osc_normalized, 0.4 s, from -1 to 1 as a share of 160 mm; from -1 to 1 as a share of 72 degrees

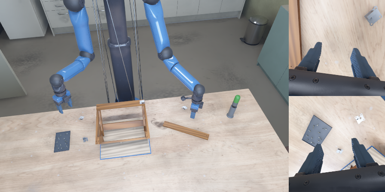R 387 -379 962, 9 -5 -99, -73 68 -10, 62. L 444 454 824, 0 0 -100, -87 49 0, 64. Base. Camera 1343 29 2051, -67 7 -74, 13 99 -3

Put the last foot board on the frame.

[0.000, 0.000, 0.000, 0.000, 0.000, 0.000, -0.33, 0.000, 0.000, 0.000, 0.000, 0.000, 0.000, -0.36, 0.365, -0.293, 0.000]
